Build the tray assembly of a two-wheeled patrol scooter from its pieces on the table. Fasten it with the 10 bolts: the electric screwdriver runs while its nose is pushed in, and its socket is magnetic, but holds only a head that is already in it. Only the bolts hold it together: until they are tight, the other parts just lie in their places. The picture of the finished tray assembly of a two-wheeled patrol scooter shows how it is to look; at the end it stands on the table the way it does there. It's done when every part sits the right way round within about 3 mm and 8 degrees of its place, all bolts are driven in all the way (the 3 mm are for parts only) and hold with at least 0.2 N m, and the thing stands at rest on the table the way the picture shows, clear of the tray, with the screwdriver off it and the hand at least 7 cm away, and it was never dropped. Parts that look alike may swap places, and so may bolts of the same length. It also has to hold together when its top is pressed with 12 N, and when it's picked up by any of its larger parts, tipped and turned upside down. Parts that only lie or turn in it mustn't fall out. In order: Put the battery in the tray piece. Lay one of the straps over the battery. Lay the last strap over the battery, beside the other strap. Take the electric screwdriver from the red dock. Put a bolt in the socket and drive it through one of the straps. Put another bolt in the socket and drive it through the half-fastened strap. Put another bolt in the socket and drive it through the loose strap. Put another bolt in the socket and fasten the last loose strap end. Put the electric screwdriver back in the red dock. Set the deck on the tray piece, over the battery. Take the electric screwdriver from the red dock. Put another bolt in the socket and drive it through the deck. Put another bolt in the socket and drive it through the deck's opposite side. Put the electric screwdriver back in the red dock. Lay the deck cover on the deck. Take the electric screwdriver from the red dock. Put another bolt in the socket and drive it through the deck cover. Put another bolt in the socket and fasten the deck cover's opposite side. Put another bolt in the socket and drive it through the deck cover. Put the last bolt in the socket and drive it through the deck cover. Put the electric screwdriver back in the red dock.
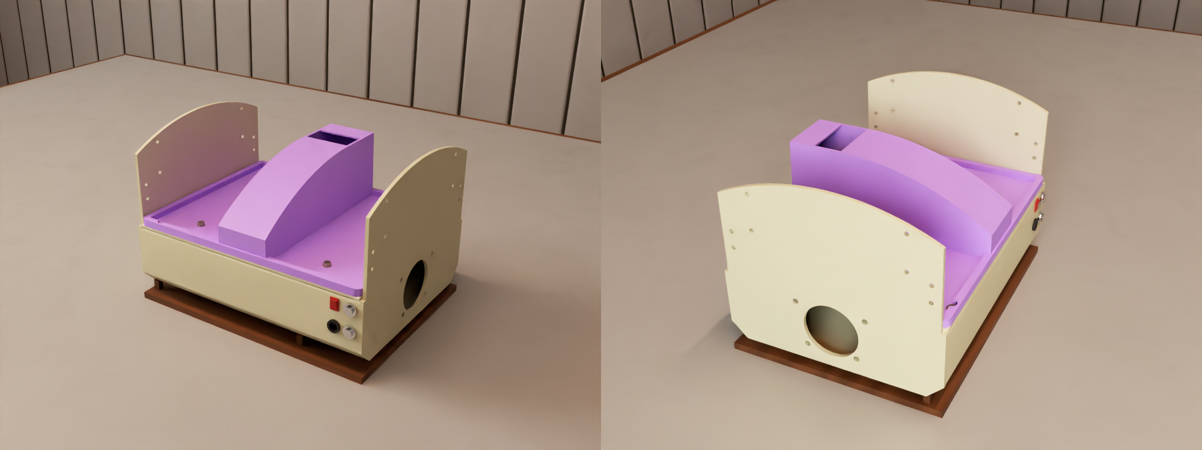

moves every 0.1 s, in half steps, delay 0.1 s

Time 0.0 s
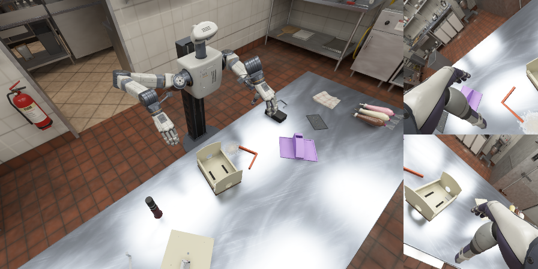C549 R446688418500600500563500422096t515488623i521606624m504606625r487607622l472604602e375650496 L565672442500600500437500578096t515512623i521394624m504394625r487393622l472396602e567680518

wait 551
L506504507500504500500
L510512516500508500500e527516513
Re500500500 L519520526500514500500e549522523
L527528537500520500500t500499500i500501500r500501500e567528536
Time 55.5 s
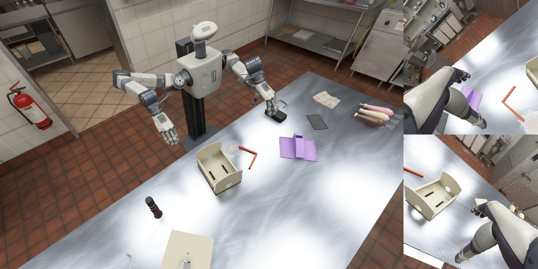C549 R446688417500600500563500422096t515488623i521606624m504606625r487607622l472604602e375649496 L566673443500600500440500580096t515512623i521394624m504394625r487393622l472396602e570682519

L535538552500528500500m500501500e587534554
L542542566500534500500t500498500l500501500e601534572
L548548571501536503500t500501500e601532587
Re500500500 L550548572501538503500t500501500e594526595
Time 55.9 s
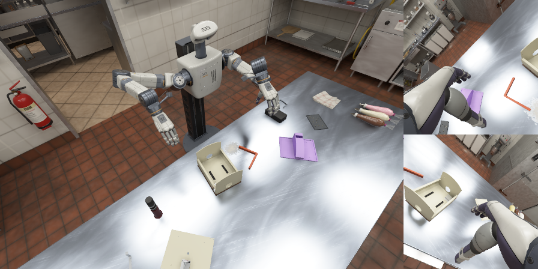C549 R446688417500600500563500422096t515488623i521606624m504606625r487607622l472604602e375650496 L573681454501600499456501590096t515511623i521396624m504394625r487394622l472396602e588689531

L549548569501540503500
L550554568502540501500t500499500m500501500r500501500
L550550568500540500500l500500501e544550585
L551550570502538501500t500498501i500501501
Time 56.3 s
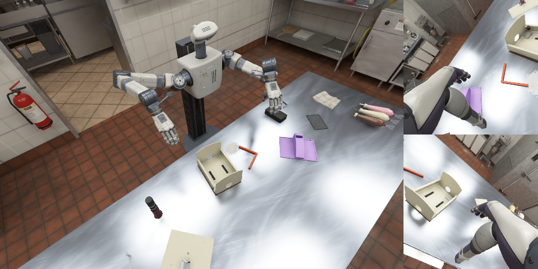C549 R446688418500600500563500422096t515488623i521606624m504606625r487607622l472604602e375650496 L584692469501600500484500599096t515511623i521395624m504395625r487394622l472397602e604698550

L552550573501538503500t500499500l501502502
L547550573499538502500m500501500l500501501
L548548571500538500500
L551548570502538501500r500501500
